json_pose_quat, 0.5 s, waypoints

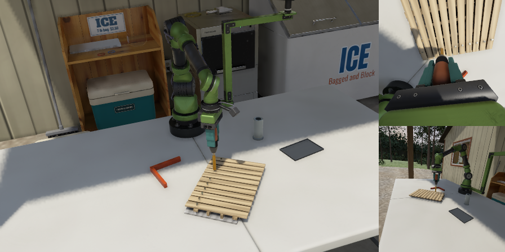R 397 -5 924, 1 0 -100, 80 -60 0, 33. Camera 1477 -346 1622, -85 20 -49, 27 96 -8
{"arm": {"position": [0.397, -0.005, 0.924], "rotation": [0.001, 0.895, 0.446, 0.003], "gripper": 0.033}}

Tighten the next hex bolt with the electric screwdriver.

{"arm": {"position": [0.397, -0.005, 0.915], "gripper": 0.000}}
